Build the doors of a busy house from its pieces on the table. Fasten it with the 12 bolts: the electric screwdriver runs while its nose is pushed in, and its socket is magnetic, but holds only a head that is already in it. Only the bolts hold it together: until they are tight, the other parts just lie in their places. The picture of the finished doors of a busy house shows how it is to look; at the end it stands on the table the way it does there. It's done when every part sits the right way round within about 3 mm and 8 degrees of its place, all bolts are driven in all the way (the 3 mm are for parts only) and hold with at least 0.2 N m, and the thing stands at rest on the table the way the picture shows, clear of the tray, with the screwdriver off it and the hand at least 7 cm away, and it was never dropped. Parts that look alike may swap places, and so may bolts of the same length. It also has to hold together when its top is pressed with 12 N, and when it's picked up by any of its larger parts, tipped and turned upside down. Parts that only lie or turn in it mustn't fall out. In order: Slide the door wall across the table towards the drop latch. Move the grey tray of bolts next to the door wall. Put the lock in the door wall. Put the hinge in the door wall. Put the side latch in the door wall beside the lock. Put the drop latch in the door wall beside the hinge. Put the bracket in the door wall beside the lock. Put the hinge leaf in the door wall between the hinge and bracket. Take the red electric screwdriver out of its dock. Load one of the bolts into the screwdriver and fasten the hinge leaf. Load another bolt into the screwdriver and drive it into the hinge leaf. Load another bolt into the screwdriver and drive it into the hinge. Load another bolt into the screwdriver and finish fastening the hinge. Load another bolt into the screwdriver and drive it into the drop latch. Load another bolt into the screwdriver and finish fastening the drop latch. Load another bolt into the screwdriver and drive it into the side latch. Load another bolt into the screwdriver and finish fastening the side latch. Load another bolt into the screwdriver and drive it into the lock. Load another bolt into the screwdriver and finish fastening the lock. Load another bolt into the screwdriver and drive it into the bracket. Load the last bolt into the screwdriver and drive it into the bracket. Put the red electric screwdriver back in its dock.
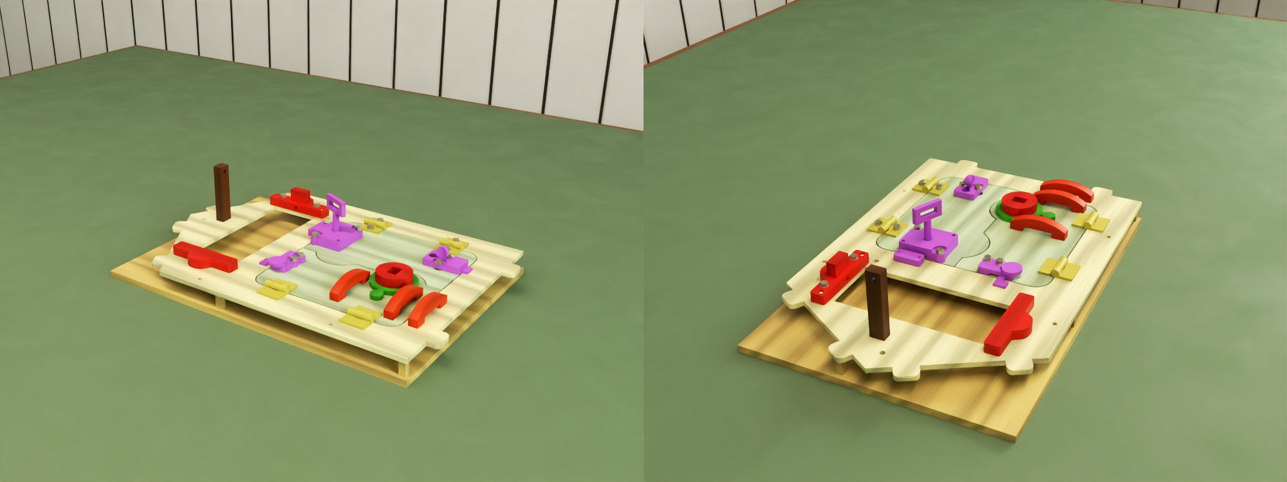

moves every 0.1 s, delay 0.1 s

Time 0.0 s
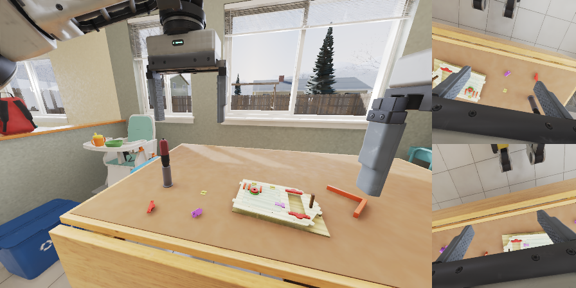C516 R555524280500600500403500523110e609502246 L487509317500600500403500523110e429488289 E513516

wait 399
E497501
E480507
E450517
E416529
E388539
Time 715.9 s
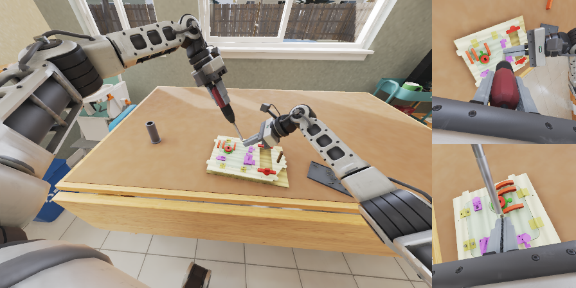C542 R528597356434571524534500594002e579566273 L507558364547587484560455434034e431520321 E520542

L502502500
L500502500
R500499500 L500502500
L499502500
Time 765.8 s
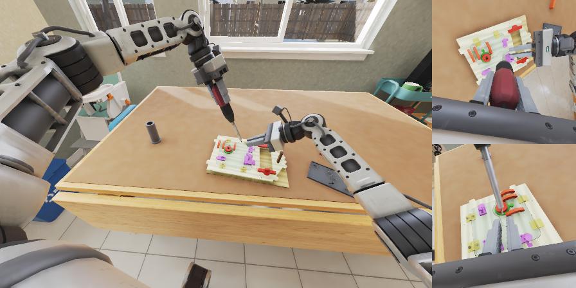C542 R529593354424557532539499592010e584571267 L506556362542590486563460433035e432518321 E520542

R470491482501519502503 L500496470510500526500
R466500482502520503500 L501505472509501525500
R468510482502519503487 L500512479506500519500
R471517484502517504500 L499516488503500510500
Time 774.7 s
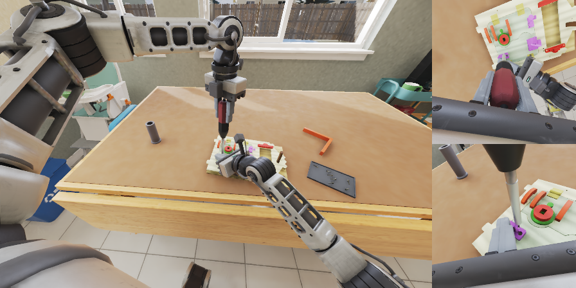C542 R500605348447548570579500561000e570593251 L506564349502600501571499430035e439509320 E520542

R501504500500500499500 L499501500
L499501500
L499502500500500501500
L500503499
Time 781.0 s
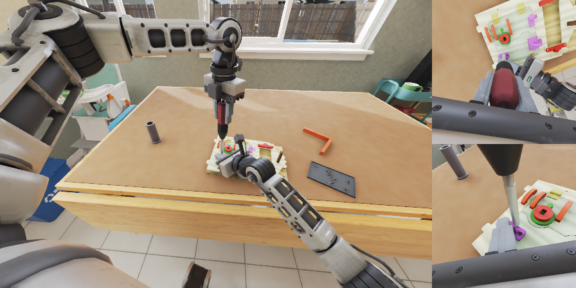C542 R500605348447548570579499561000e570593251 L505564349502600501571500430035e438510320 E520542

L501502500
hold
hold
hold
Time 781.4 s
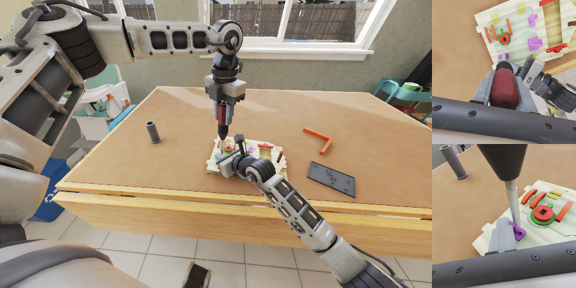C542 R500605348447548570579499561000e570593251 L505565349501600501571500430035e439510320 E520542

hold
hold
hold
L499499500499500500500
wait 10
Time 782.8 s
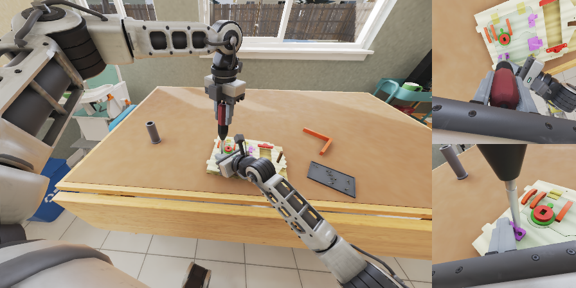C542 R500605348447548570579499561000e570593251 L505565349501600501571500430035e439510320 E520542

hold
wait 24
L500500500
L501501500
L501502500
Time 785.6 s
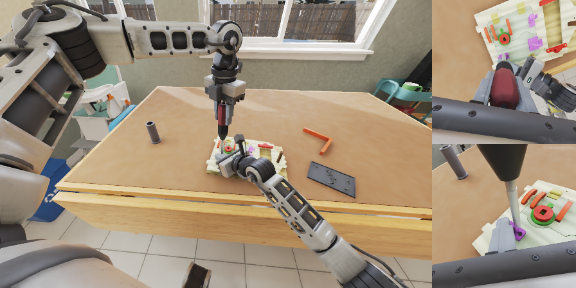C542 R500605348447548570579499561000e570593251 L505566349501600501571500430035e439510320 E520542

L500503500
L500503500
L500504500
L500504500
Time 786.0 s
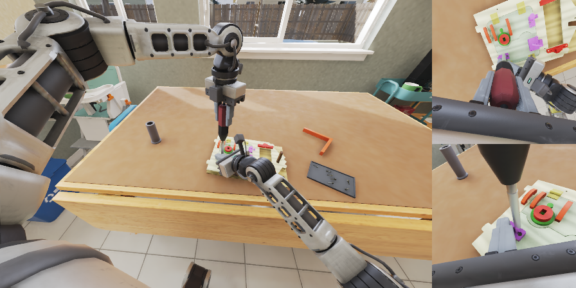C542 R500606348447548570579499561000e570593252 L506567349501600501571500430035e439511320 E520542

L500505500
hold
hold
L500504500
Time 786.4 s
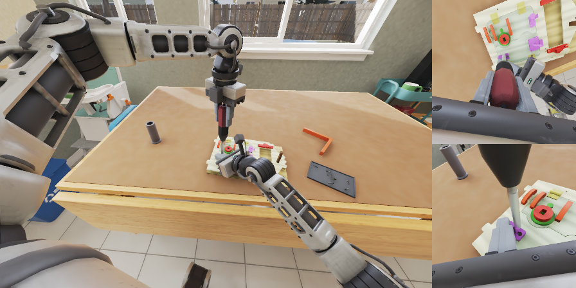C542 R500606348447548570579499561000e570593252 L506567349501600501571500430035e439511320 E520542

hold
hold
hold
hold
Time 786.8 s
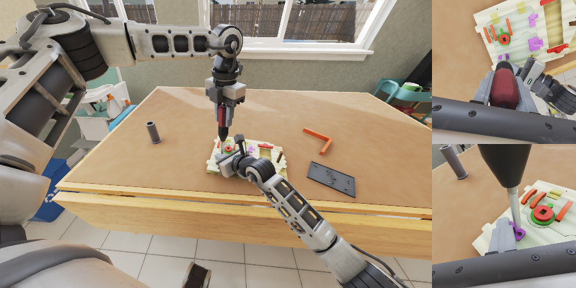C542 R500605348447548570579499561000e570593252 L506567349501600501571500430035e439511320 E520542

hold
hold
hold
hold
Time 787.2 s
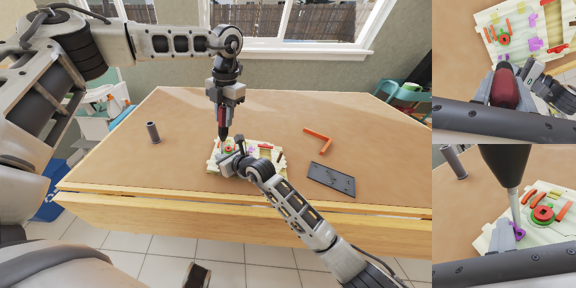C542 R500605348447548570579499561000e570593252 L506567349501600501571500430035e439511320 E520542

hold
hold
hold
hold
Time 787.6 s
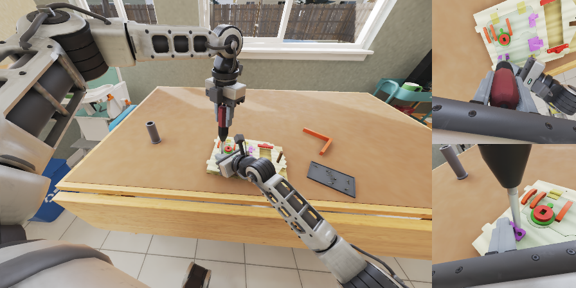C542 R500605348447548570579499561000e570593252 L506567349501600501571500430035e439511320 E520542

hold
hold
hold
hold
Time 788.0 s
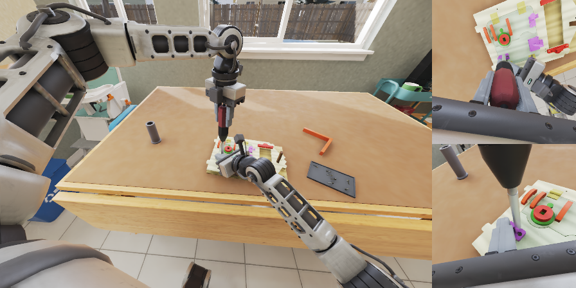C542 R500605348447548570579499561000e570593252 L506567349501600501571500430035e439511320 E520542

hold
hold
hold
hold
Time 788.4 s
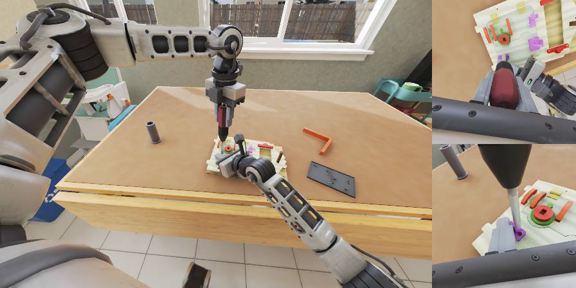C542 R500605348447548570579499561000e570593252 L506567349501600501571500430035e439511320 E520542

hold
hold
hold
hold
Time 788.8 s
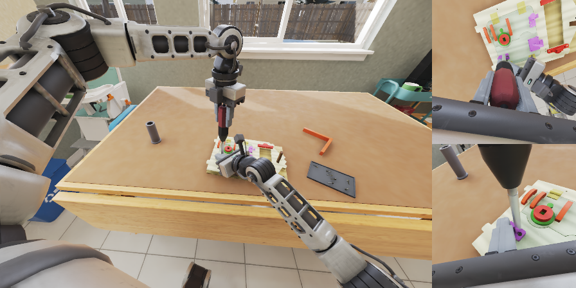C542 R500605348447548570579499561000e570593252 L506567349501600501571500430034e439511320 E520542

hold
hold
hold
hold
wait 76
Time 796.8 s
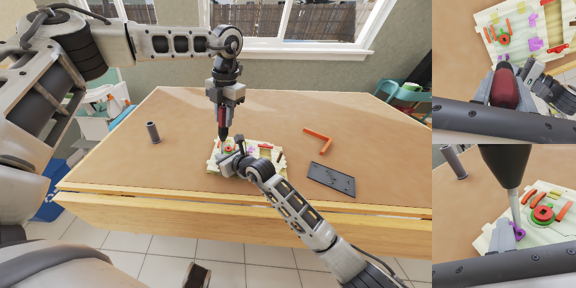C542 R500605348447548570579499561000e570593252 L506567349501600501571500430034e439511320 E520542

hold
hold
hold
hold
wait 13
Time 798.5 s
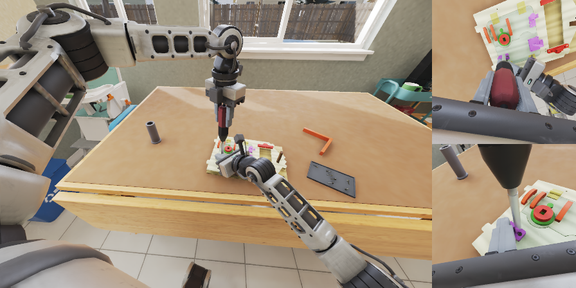C542 R500605348447548570579499561000e570593252 L506567349501600501571500430034e439511320 E520542

hold
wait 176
L500504500
hold
L500504500
